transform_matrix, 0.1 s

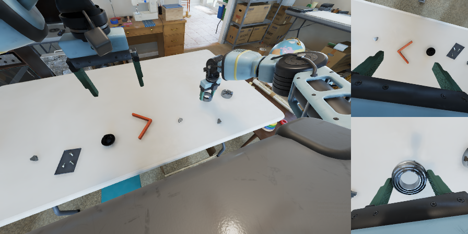R 615 -397 67, 0 -1 -100, 14 -99 1, 75. L 464 32 372, 0 0 -100, 0 100 0, 110. Base. Head -20 53. Camera 170 -26 574, 56 -21 -80, -34 -94 0
right matrix: 0.990 0.140 0.002 0.615 0.140 -0.990 -0.007 -0.397 0.001 0.007 -1.000 0.067; gripper: 0.075
left matrix: -1.000 0.001 -0.002 0.464 0.001 1.000 -0.002 0.032 0.002 -0.002 -1.000 0.372; gripper: 0.110
base: 0.000 0.000 0.000
head: -0.349 0.926

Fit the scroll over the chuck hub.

right matrix: 0.990 0.140 -0.001 0.615 0.140 -0.990 -0.005 -0.397 -0.001 0.004 -1.000 0.098; gripper: 0.065
left matrix: -1.000 0.001 -0.001 0.463 0.001 1.000 -0.002 0.032 0.001 -0.002 -1.000 0.372
